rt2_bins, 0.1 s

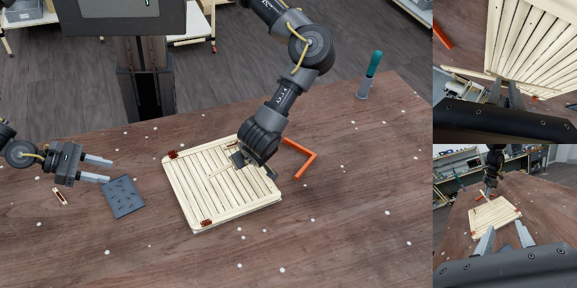R 470 -46 207, 0 92 -38, 100 0 0, 43. L 357 340 113, -56 -11 -82, 44 -88 -18, 17. Base. Camera 1105 216 1007, -67 4 -74, 5 100 1

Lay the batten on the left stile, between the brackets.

0 128 128 128 128 128 128 154 130 115 120 119 128 125 255 128 128 128
